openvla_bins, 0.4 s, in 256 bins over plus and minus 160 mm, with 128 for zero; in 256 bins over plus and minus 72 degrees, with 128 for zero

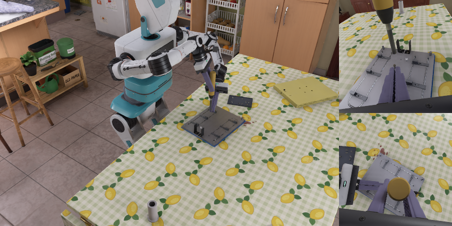R 225 -133 1650, 40 81 43, -36 57 -74, 31. L 241 -19 1784, -23 92 -32, -95 -14 27, 2. Base. Camera 1153, -2 -79 -61

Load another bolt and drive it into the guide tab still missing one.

128 128 128 128 128 128 1 120 132 113 126 126 130 0 128 128 128
